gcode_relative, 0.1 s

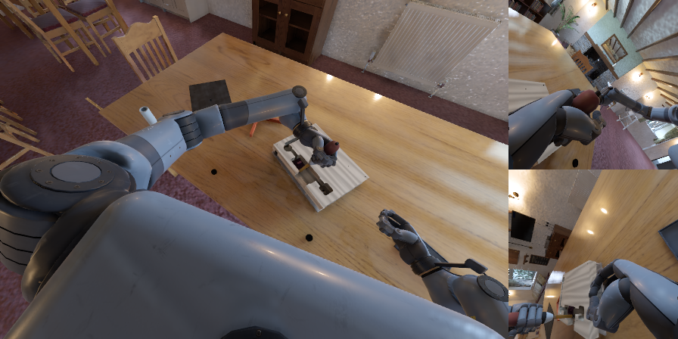R 360 -286 121, 35 94 1, 77 -29 -56, 0, tips 18 39 107, 24 50 109, 6 43 72, -13 41 64. L 400 -83 210, -97 -23 -5, -24 95 18, 0, tips 38 -59 105, 24 -37 70, 6 -36 69, -12 -33 63. Base. Head 21 62. Camera 110 23 648, 43 17 -88, 36 -93 0

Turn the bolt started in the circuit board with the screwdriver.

T2 G91 G1 X0.3 Y0.5 Z-0.5
